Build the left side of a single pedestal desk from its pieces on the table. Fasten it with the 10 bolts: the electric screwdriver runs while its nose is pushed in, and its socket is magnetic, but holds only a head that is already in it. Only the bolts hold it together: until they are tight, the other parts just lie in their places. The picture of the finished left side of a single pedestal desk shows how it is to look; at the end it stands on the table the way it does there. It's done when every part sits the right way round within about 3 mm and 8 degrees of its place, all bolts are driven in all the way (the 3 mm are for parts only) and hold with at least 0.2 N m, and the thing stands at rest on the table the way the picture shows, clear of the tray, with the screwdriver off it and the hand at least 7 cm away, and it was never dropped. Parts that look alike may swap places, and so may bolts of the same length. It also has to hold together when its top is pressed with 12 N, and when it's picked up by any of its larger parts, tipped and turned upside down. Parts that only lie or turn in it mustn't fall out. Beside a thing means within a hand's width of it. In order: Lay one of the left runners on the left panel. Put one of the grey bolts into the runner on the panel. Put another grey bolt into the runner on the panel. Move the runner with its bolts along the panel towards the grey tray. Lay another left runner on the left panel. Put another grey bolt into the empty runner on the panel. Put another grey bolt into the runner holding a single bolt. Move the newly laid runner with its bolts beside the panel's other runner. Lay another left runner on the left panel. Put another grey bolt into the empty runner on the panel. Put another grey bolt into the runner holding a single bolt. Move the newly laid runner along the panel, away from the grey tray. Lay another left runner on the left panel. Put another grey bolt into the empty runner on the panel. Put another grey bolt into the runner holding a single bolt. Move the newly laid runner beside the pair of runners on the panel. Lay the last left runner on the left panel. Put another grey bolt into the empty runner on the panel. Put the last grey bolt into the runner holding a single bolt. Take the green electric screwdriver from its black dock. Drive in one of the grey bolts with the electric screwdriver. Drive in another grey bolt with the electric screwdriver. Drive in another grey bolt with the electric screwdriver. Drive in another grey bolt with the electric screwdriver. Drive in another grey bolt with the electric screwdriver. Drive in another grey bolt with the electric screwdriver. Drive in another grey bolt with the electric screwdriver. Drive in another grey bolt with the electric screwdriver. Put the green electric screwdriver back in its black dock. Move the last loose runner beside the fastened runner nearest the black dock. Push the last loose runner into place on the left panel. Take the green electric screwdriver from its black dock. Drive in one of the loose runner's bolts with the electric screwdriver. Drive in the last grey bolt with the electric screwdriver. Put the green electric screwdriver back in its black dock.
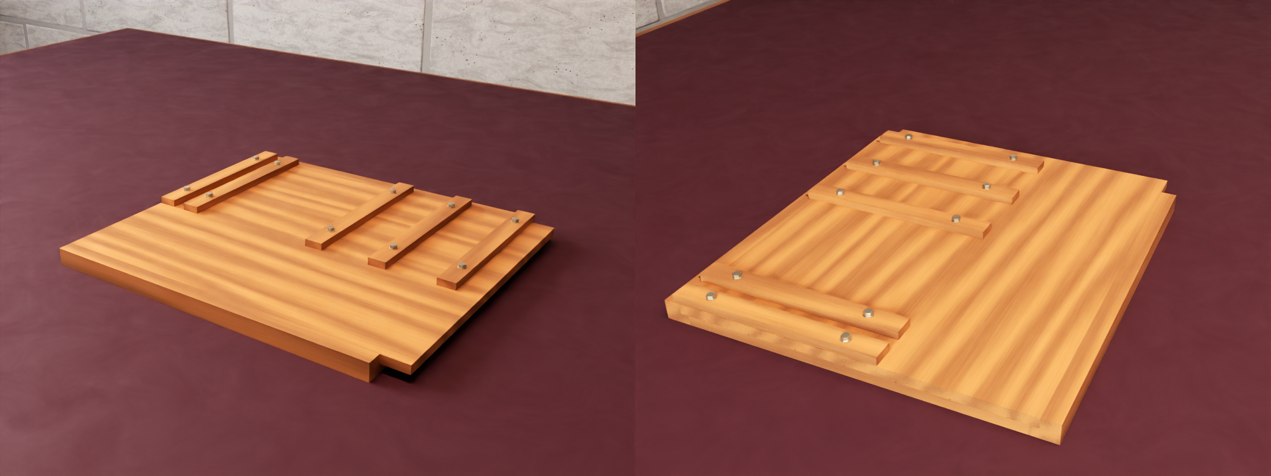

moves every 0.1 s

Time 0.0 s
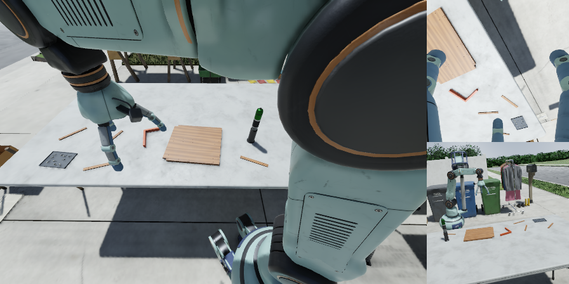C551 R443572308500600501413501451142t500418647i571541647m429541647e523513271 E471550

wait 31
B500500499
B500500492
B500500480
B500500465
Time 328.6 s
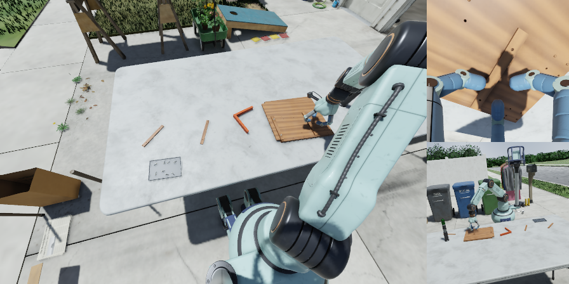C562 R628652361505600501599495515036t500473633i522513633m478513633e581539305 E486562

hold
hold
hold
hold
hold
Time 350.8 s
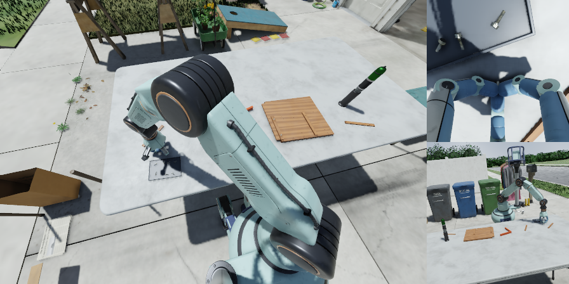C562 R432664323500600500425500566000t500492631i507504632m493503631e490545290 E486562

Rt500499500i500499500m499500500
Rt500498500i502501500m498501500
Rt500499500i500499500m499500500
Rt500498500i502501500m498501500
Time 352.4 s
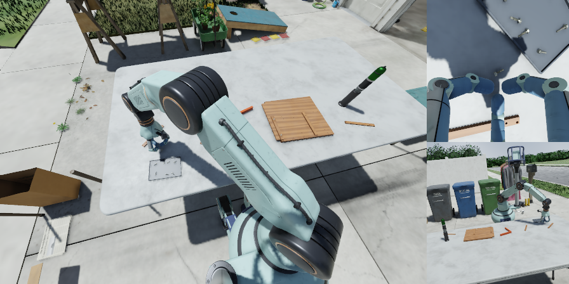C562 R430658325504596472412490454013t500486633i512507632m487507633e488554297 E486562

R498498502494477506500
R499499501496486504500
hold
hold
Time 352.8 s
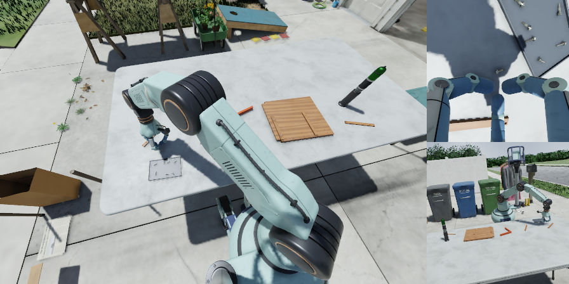C562 R430657325505594468421484440013t500486633i512507632m487507633e487557299 E486562

hold
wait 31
R500500499500501500500
R502503497500506500500
R505506495500513500500
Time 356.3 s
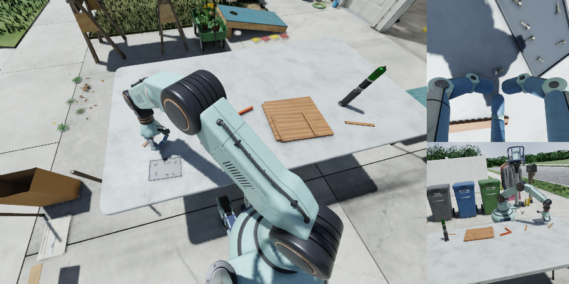C562 R430658324504594467419484444013t500486633i512507632m487507633e488556298 E486562

R507509494500518500500
R507511493500520500500
R505511495500515500500
R503508498500507501500
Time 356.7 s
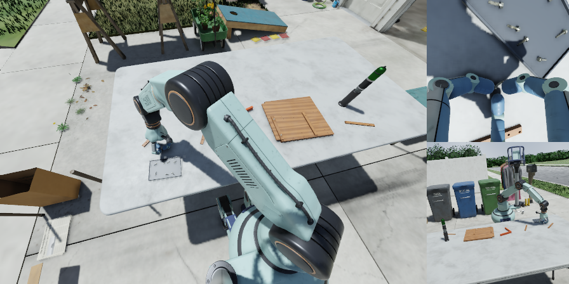C562 R432662322495595468407484466013t500486633i512507632m487507633e491552299 E486562

R501505500
R500502500500500500500
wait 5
Rt500499501
Rt500504500i496498500m504497500
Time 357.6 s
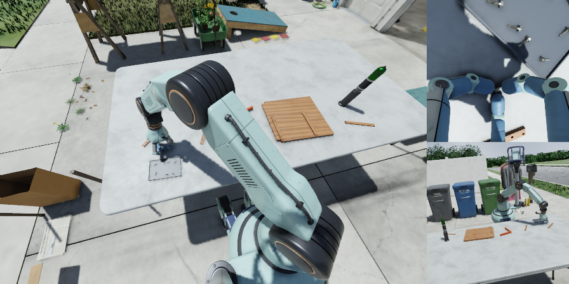C562 R432663322494595468407483468012t500486632i512507633m488507632e491552299 E486562

hold
Rt500505500i496497500m504497500
Rt500504500i496497500m504498500
Rt500504500i496497500m504498500
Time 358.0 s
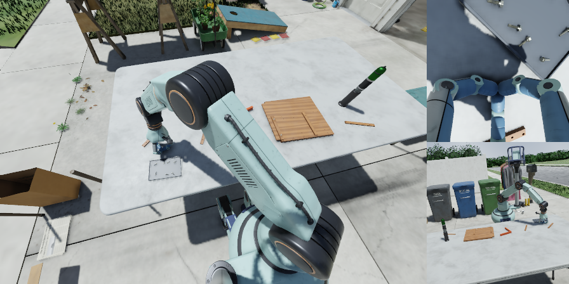C562 R432663322494595468407483468002t500491633i508504633m492505633e491552299 E486562

R500501499t500499500i496498500m499500500
R500502499t500502498i498499498m503498497
Rt500504497i497498497m505497496
hold
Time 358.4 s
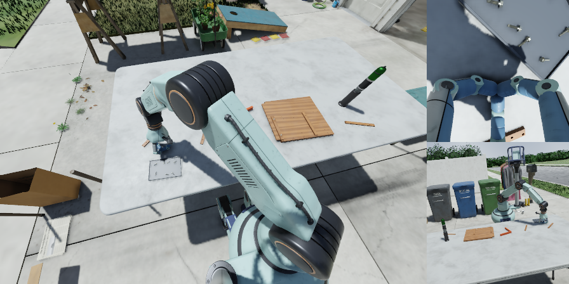C562 R432664321494595468407483468001t500491633i506503631m492505632e491552299 E486562

R500502500i498499499
hold
hold
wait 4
Rm504496497
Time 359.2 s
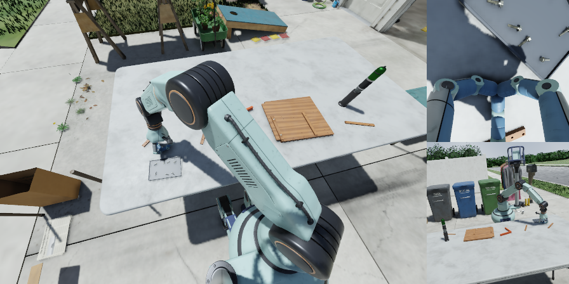C562 R432664322494595468407483468000t500491633i506503631m492505632e491552299 E486562

hold
hold
hold
Rt500504497i499499500
R500501500
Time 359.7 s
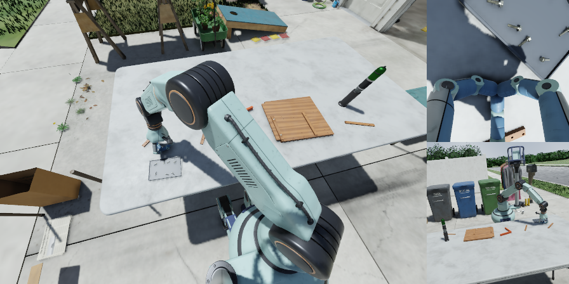C562 R432664322494595468407483468000t500491633i506503631m492504632e491552299 E486562

R500500499
R500498499
R500496499m505497497
R500494498505498500500
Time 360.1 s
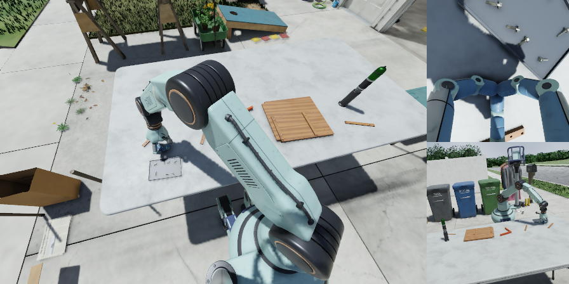C562 R432663321494595468407483468000t500492633i507504632m492504632e491552299 E486562

R501493495511496501500
R502494492518493501500m504498497
R502496489524490501500i497499498
R502497488527489500500t500503498i496498498m504498497
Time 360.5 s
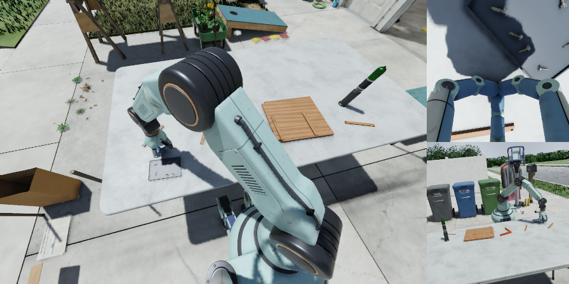C562 R433661319495600492411492455000t500492632i507504633m493504632e493541290 E486562

R502497488527489499500
R501499488525489498500
R500500488523490498500
R500501490514494498500
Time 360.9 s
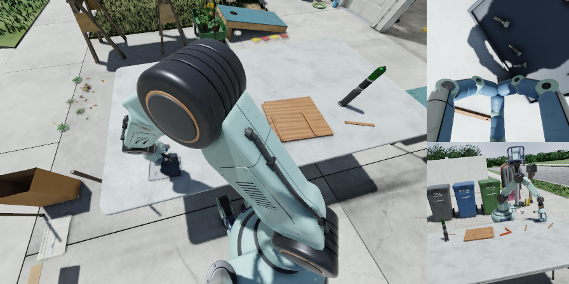C562 R434660314495596528420513441000t500492632i507504633m493504632e492534280 E486562

R500502492
R500503494499500499500
R500501495496500499500i496498497m504498498
R501499495495500499500
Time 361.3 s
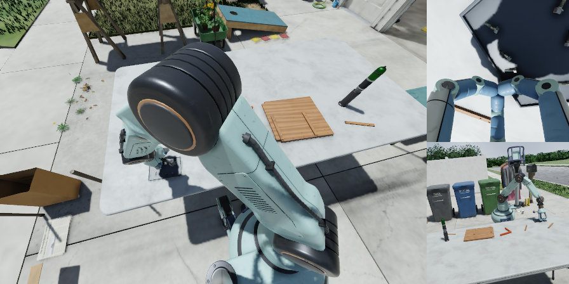C562 R434661311496596529422515440000t500492632i507504633m493504632e491534278 E486562

R501499496495500499500
R500498499498500500500
R500497502502500501500m504498497
R500496504506500501500
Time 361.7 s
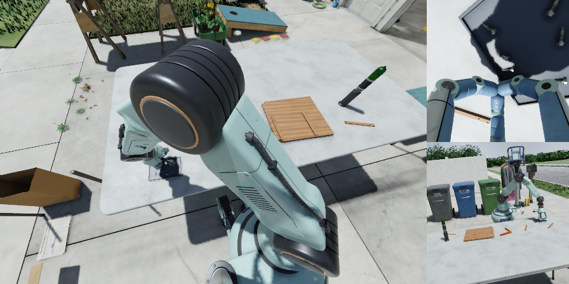C562 R434660311496596527422513439000t500492632i507504633m493504632e491534278 E486562

R499495506509500501500
R499496505507500501500
hold
hold
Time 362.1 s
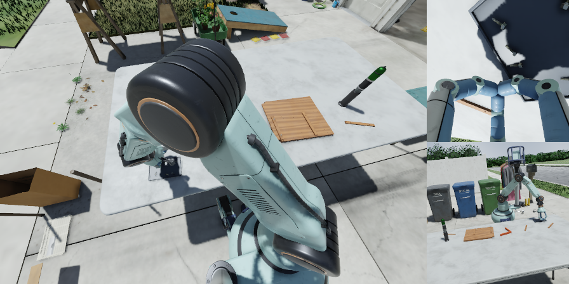C562 R433658313494593535421517441000t500492632i507504633m493504632e491533277 E486562

hold
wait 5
R500499500
R501496500
R502494501
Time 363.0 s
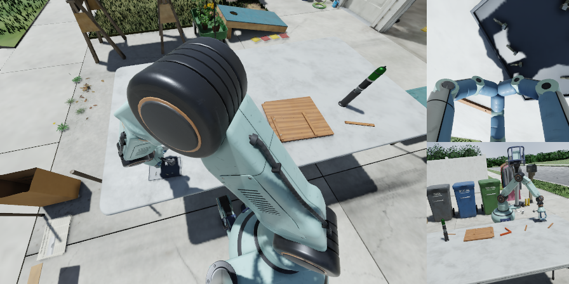C562 R434657313494593535421518441000t500492632i507504633m493504632e492532277 E486562

R505492502499501500500
R510491504499503500500
R515491505499504500500
R520492506499505500500
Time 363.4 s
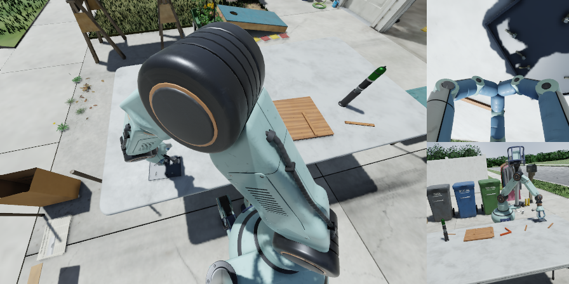C562 R439653314496594534419517444000t500492632i507504633m493504632e496529277 E486562

R524494508499506501500
R528497509498507501500m504498498
R530499510498507500500
R530499510498508500500
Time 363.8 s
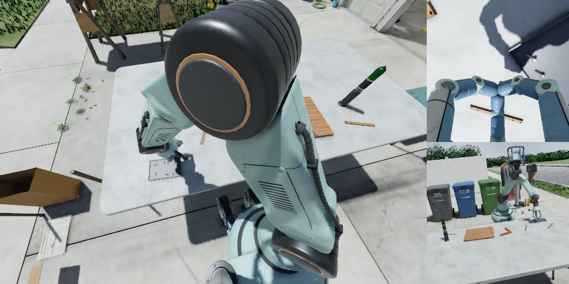C562 R451652318498595532413514452000t500492632i507504633m493504632e503525278 E486562

R531499510498508500500
R531499510499508500500
R531499510499508500500
R532499510498508500500
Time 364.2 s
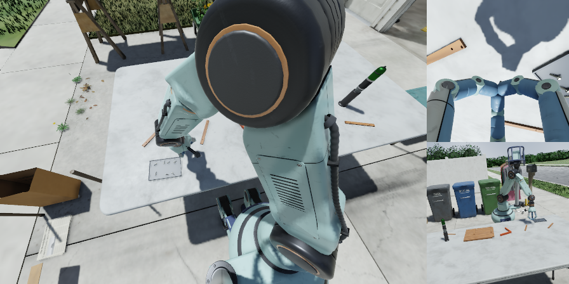C562 R465651323501595530408512463000t500492632i507504633m493504632e510522280 E486562

R532500510498508500500
R532500510499508500500i496497496
R531499510499508500500
R531499510499508500500
